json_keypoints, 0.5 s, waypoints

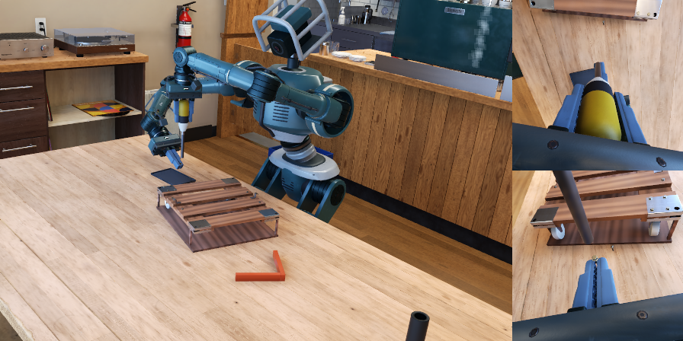R 420 -126 97, 1 86 -51, 100 0 0, 2. L 419 -109 270, -1 -1 -100, 92 -38 -1, 35. Base. Camera 1506 1363 803, -65 -66 -36, -73 68 8
{"right": {"points": [419.0, -228.6, 159.0, 408.9, -125.6, 97.3, 430.7, -125.7, 97.4]}, "left": {"points": [420.1, -108.7, 390.1, 444.5, -119.9, 269.9, 393.5, -98.8, 270.2]}, "base": [0.0, 0.0, 0.000]}

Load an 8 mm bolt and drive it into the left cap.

{"right": {"points": [419.1, -228.5, 159.6, 409.8, -125.6, 97.8, 429.8, -125.7, 97.9]}, "left": {"points": [419.0, -114.4, 375.5, 427.7, -119.7, 255.5, 409.2, -112.0, 255.5]}, "base": [0.1, 0.0, 0.000]}
